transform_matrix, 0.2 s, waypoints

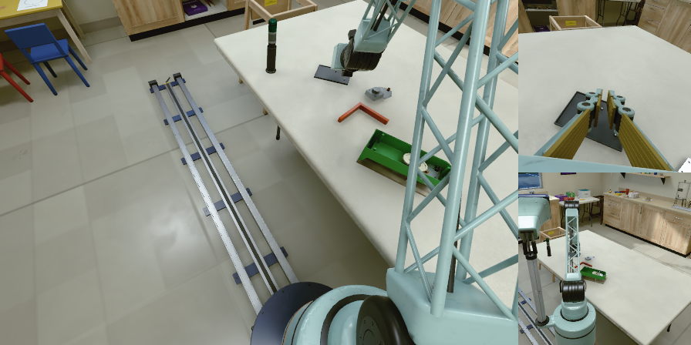R 1029 -88 60, 81 -7 -58, -8 -100 1, 12. Base. Head 2 57. Camera 51 213 663, 55 2 -84, 4 -100 0
matrix: 0.575 -0.085 0.814 1.029 -0.045 -0.996 -0.072 -0.088 0.817 0.005 -0.577 0.060; gripper: 0.012
base: 0.000 0.000 0.000
head: 0.043 0.989

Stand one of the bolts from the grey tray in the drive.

matrix: 0.564 -0.082 0.822 1.031 -0.045 -0.997 -0.069 -0.088 0.824 0.002 -0.566 0.040; gripper: 0.013
base: 0.000 0.000 0.001
